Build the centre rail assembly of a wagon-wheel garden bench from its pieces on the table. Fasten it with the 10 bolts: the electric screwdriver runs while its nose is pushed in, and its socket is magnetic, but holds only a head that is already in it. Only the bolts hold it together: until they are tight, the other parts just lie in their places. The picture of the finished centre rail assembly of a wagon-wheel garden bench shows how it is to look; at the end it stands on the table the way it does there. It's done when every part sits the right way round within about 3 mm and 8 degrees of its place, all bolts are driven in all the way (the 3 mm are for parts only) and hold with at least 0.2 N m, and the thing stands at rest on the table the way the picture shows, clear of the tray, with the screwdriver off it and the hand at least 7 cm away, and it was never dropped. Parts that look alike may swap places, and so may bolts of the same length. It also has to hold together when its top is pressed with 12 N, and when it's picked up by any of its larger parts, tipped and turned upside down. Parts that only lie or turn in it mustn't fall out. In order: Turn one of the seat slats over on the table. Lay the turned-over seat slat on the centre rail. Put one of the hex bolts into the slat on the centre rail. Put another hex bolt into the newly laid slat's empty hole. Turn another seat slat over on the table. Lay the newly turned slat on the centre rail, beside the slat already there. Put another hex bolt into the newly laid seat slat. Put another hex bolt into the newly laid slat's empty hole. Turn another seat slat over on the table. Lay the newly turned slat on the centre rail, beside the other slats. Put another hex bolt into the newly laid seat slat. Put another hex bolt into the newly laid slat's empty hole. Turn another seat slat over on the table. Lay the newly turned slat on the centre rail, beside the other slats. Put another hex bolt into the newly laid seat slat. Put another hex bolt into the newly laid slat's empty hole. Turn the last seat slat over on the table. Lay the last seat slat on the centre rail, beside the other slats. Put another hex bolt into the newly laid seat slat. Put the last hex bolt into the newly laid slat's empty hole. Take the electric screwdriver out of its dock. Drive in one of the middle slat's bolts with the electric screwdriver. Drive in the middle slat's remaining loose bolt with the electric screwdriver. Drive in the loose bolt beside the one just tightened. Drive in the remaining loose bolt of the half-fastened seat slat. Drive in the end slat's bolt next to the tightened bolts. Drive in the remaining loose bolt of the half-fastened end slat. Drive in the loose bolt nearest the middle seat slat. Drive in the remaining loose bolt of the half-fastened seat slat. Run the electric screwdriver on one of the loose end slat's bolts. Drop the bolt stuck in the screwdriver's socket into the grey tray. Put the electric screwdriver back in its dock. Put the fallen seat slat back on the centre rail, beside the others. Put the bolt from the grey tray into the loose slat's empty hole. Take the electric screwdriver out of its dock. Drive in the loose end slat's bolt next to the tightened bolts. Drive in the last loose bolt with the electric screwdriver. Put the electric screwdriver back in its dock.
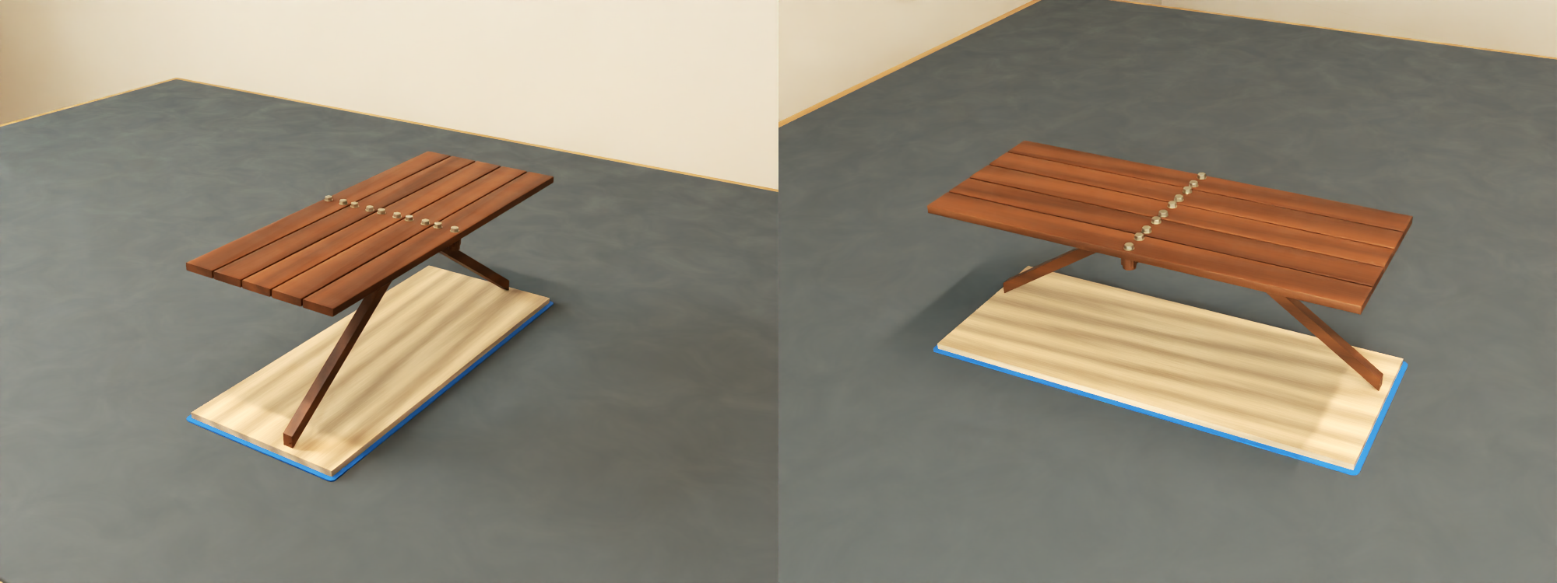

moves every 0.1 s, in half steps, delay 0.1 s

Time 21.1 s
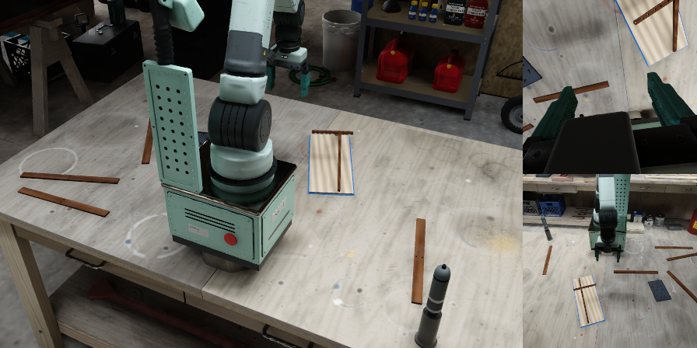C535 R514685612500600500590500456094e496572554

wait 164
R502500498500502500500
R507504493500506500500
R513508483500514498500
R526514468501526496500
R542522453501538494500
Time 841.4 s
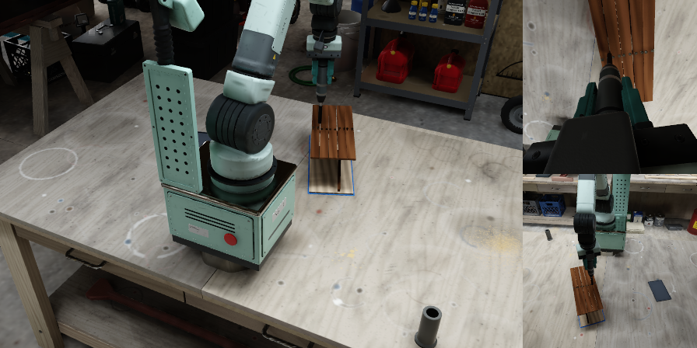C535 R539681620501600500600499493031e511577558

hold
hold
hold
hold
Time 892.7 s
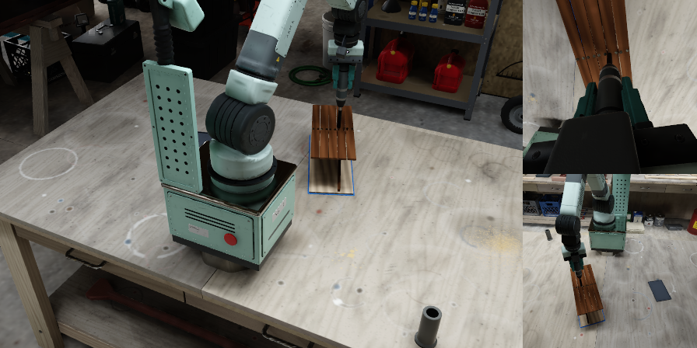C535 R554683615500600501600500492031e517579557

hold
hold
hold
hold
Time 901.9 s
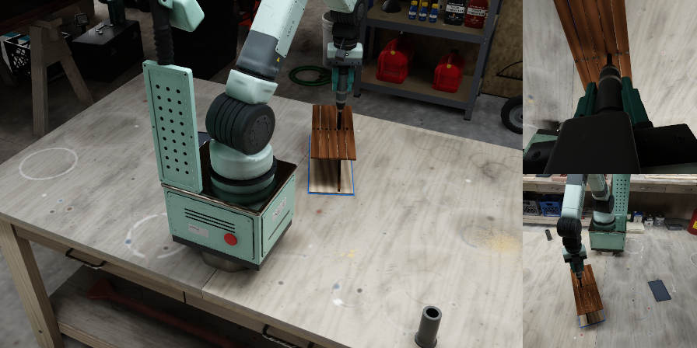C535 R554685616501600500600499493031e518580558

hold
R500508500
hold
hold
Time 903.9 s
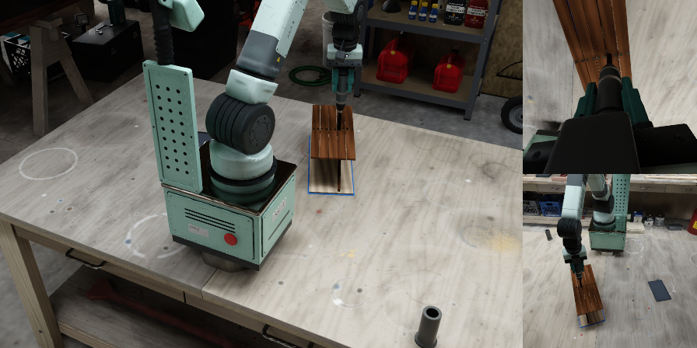C535 R554686616501600500600499493031e518580559

hold
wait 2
R500494500
R500472500
R503468505
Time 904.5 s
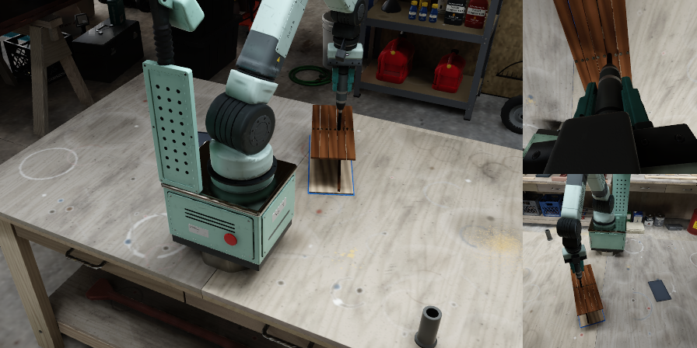C535 R554684616501600500600499493031e518580558

R510474510500500500500
R513492512
R513502514
R508504509
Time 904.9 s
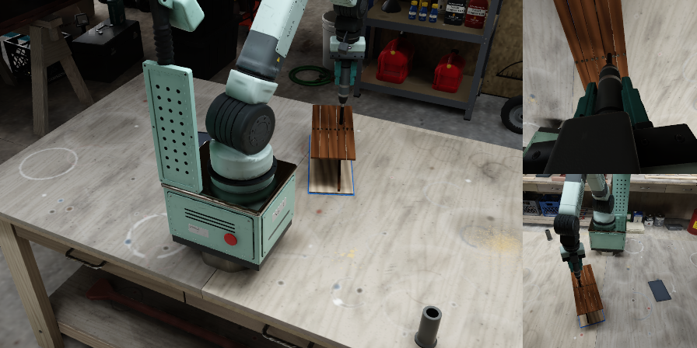C535 R556681618501600500600499493031e518580558

R505500503
hold
hold
hold
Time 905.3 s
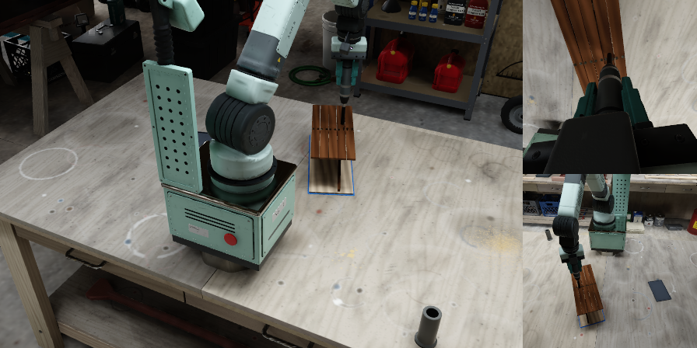C535 R557681618501600500600499493031e519581559

hold
hold
hold
hold
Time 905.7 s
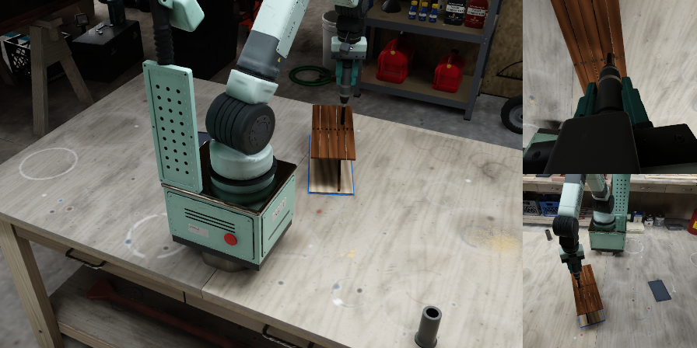C535 R557681618501600500600499493031e519581559

hold
hold
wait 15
R501500494
R502500489
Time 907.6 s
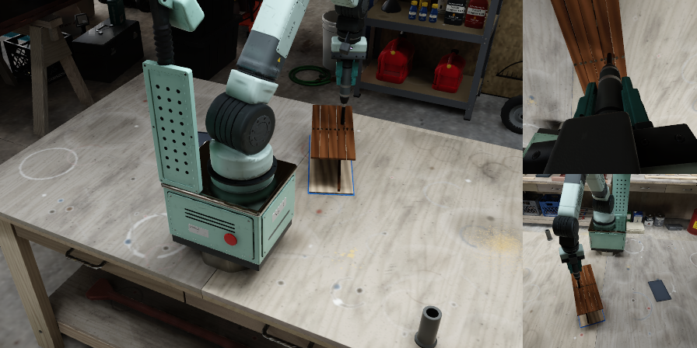C535 R557681618501600500600499493031e519581559

R504500487500500498500
R504500489
R502504489
R500504492
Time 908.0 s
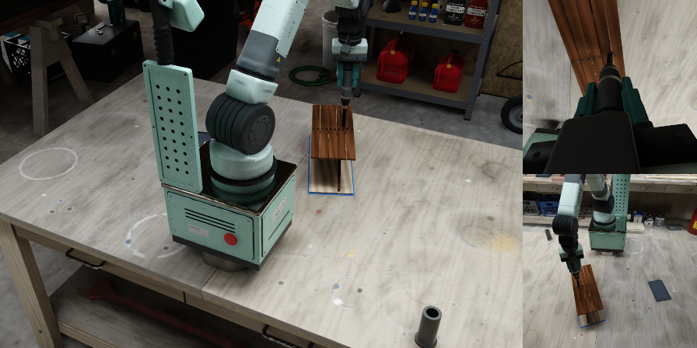C535 R557682616501600500600499492031e518580558

hold
R500498500
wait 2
R500500500
hold
R500500500
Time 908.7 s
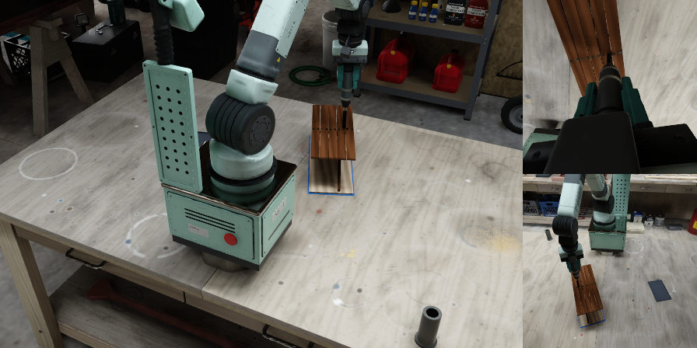C535 R557683615501600500600499493031e518580558

R500500502
hold
R500500500
R500502500
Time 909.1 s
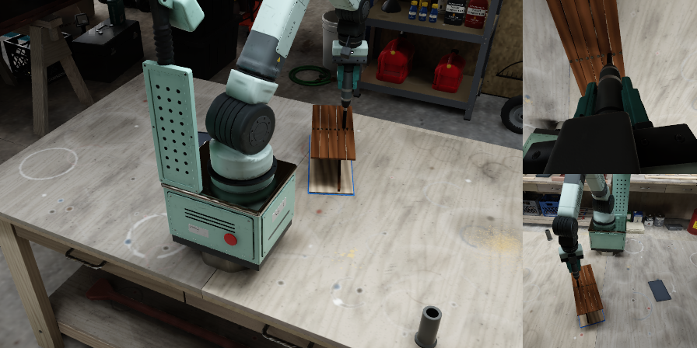C535 R557683615501600500600499493031e519580558

R500498500
hold
hold
hold
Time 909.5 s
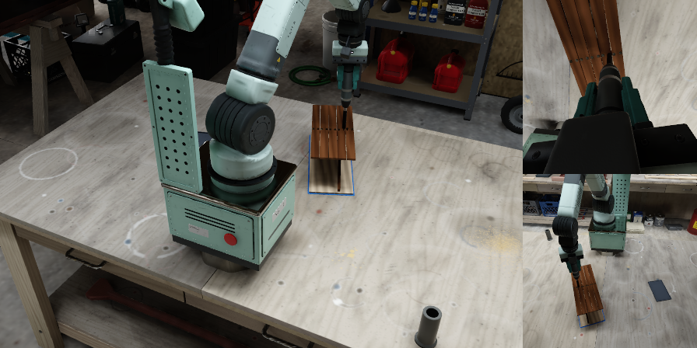C535 R557683615501600500600499493031e519580558

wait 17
R500500500
R500502500
R500504500
R500504500
R500504500
R500506498
hold
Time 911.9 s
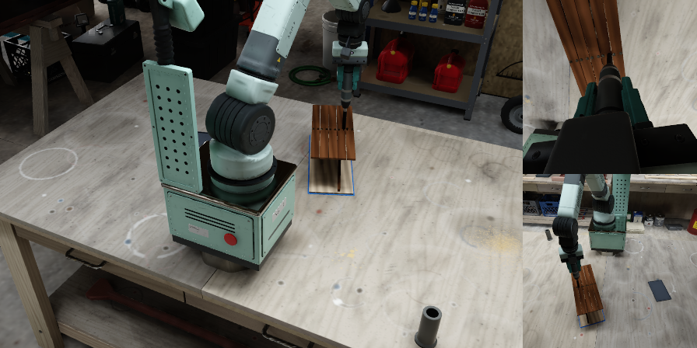C535 R557684615501600500600499493031e519580558

hold
R500506500
R500506502
hold
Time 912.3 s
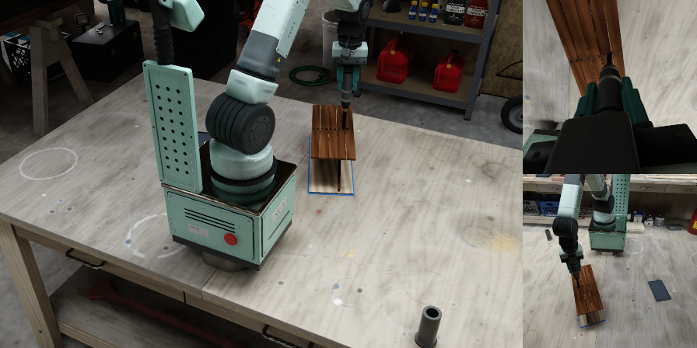C535 R557684615501600500600499493031e519580558

hold
hold
hold
R500506500
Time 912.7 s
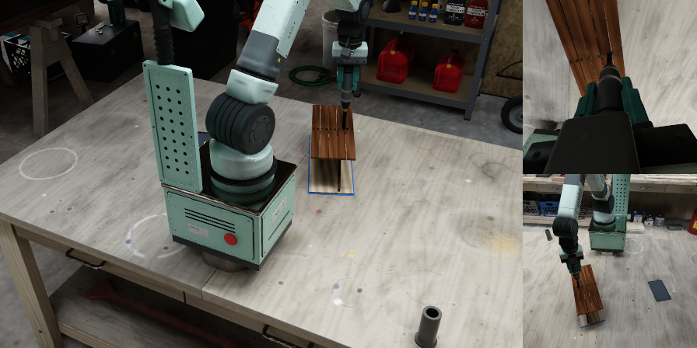C535 R557684615501600500600499493031e519580559

hold
hold
R500506500
hold
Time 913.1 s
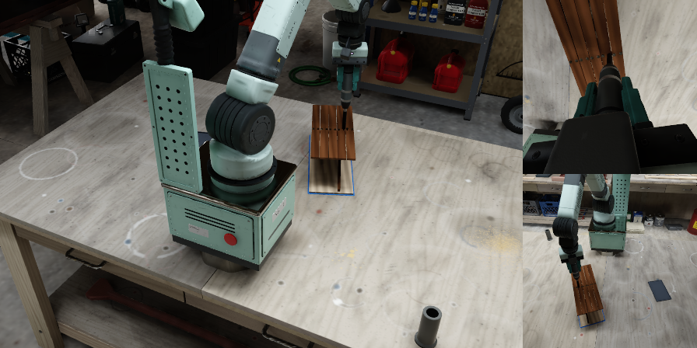C535 R557684615501600500600499493031e519580559

hold
R500506500
hold
R498508500
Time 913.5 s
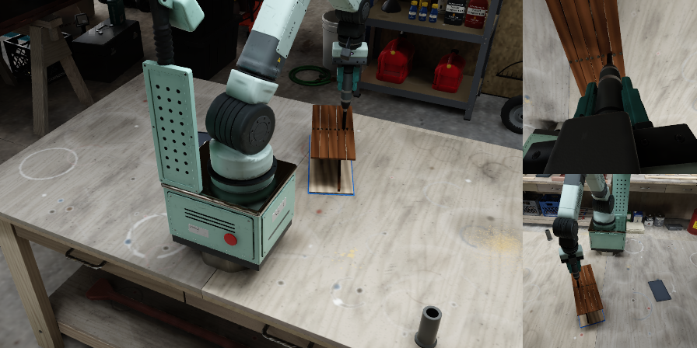C535 R557684615501600500600499493031e519580559

hold
hold
R500506500
hold
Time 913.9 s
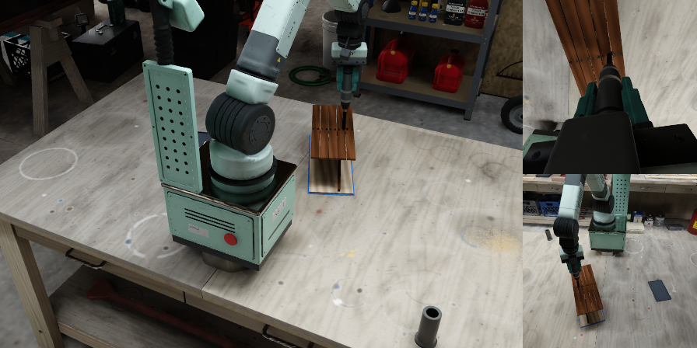C535 R557684615502600500600498493031e519580559

R500508500
hold
hold
R500508500
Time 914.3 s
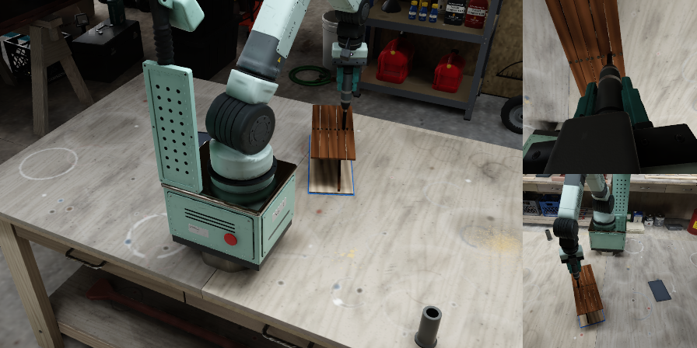C535 R557685616502600500600498493031e519581559

hold
hold
R498506500
hold
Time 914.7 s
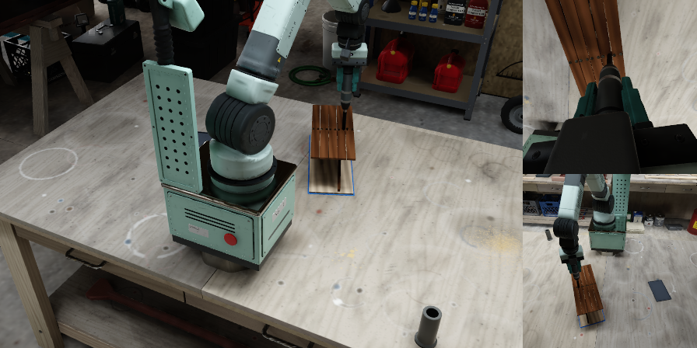C535 R557685616502600500600498493031e519581559

hold
R500508500
hold
hold
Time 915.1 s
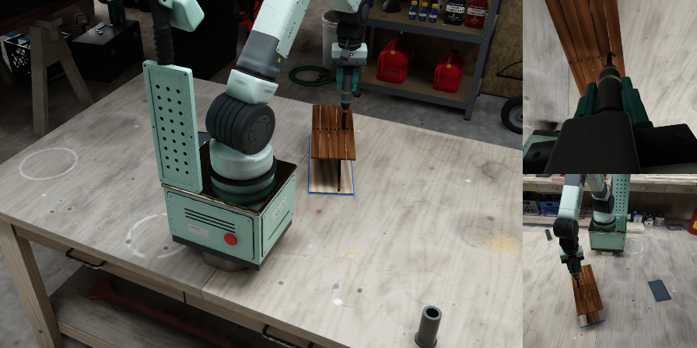C535 R557685615501600500600499493031e519581559

hold
hold
R500508500
hold
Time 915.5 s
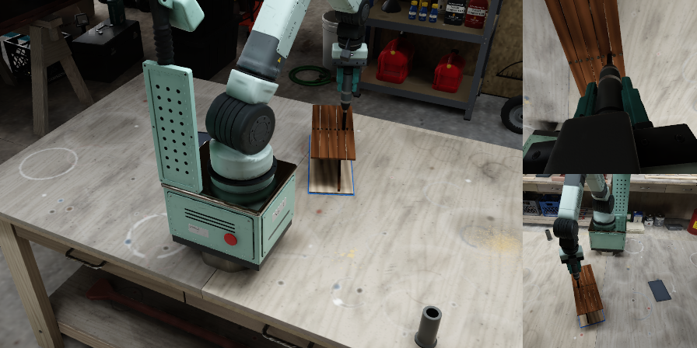C535 R557685615501600500600499493031e519581559

hold
hold
R500508500
hold
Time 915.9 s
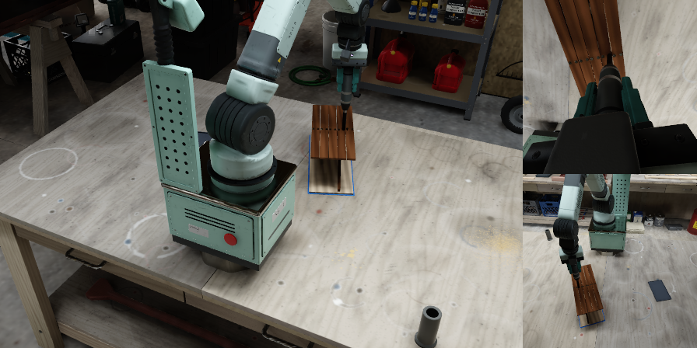C535 R557685615501600500600499493031e519581559

hold
hold
R498494500
R496474501
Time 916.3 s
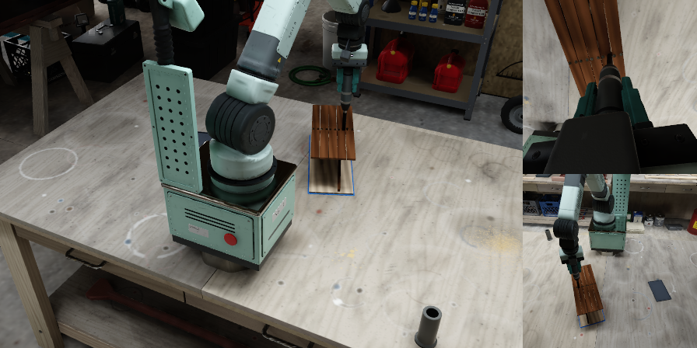C535 R557685616501600500600499493031e519581559

R500466502
R505470507500500502500
R511488512500500502500
R509498515
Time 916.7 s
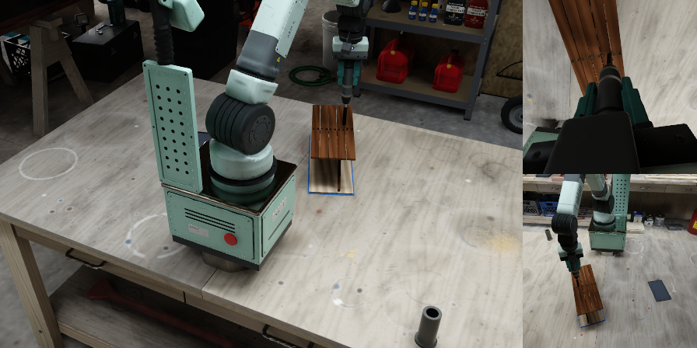C535 R558680617501600500600499493031e519580558

R508500511
R503500505
hold
hold
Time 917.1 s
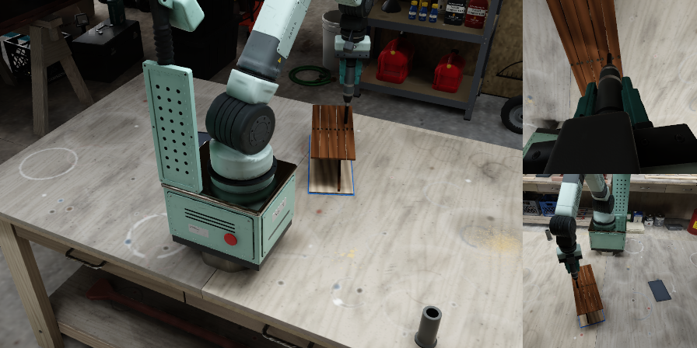C535 R559681618501600500600499493031e520581559

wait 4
R496496501
R490496502
R486498503
R488500502
hold
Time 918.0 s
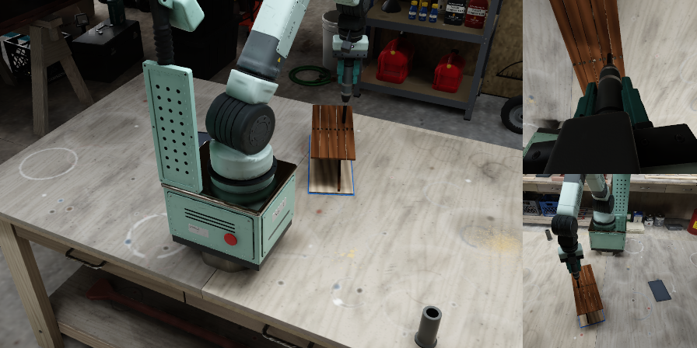C535 R557680619501600500600499493031e518580559

hold
hold
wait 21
R500498498
R501500494
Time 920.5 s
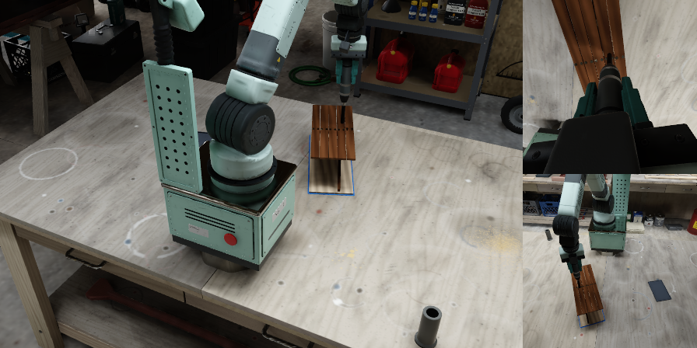C535 R556680619501600500600499493031e518580559

R502500489
R504502487
R504502489
R502502491
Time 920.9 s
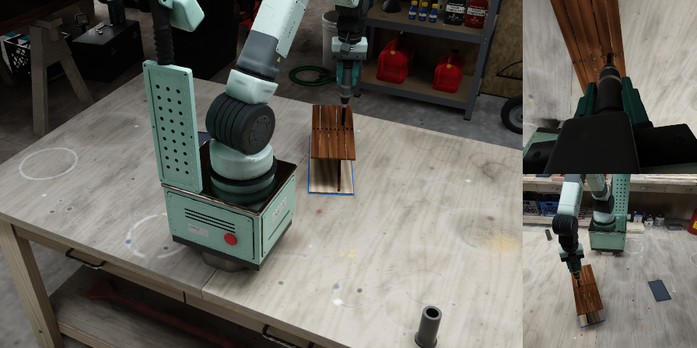C535 R557681616501600500600499493031e518580558

R500504492
R501502494
hold
hold
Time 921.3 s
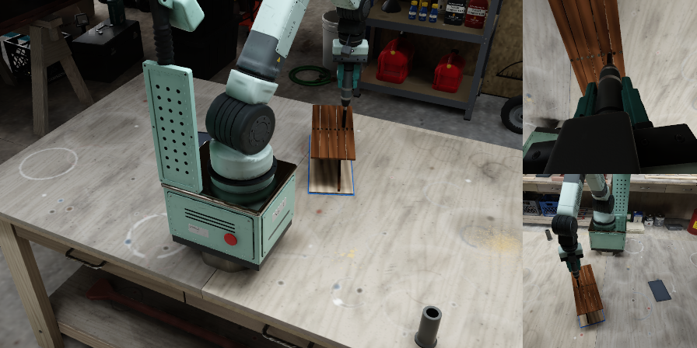C535 R557682615501600500600499493031e519580557

hold
R500500502
hold
R500502500
hold
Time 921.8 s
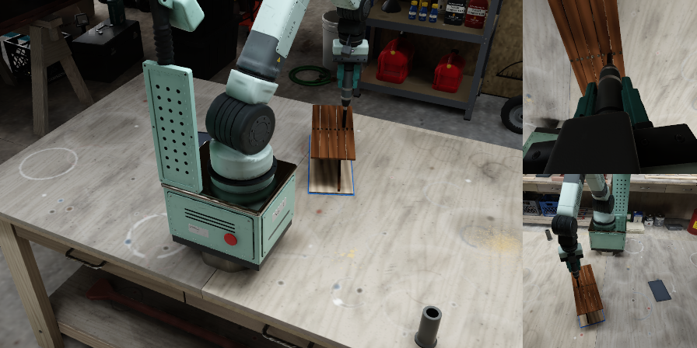C535 R557682615501600500600499493031e519580558

R500502498
hold
R500500500
R500500502
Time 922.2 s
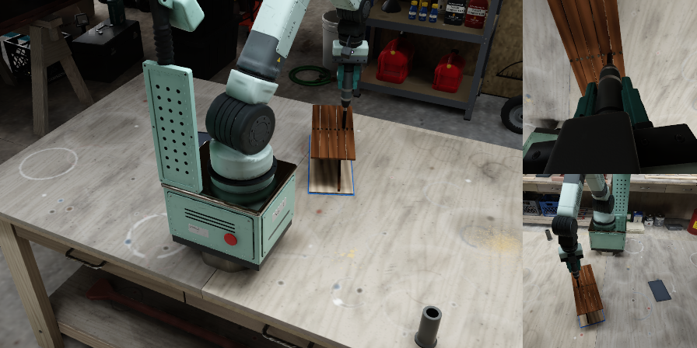C535 R557683615501600500600499493031e519580558

hold
R500502502
hold
R500502500
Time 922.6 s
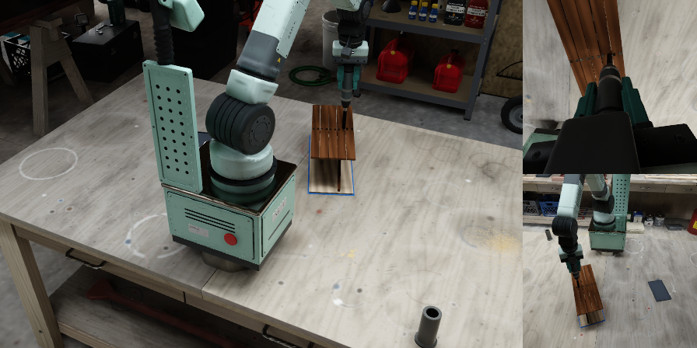C535 R557683615501600500600499493031e519580558

hold
R500502498
hold
R500502498
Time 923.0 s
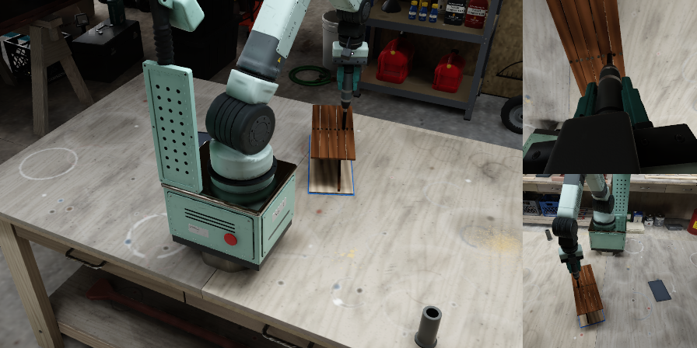C535 R557684615501600500600499493031e519580558

hold
R500498500
hold
hold
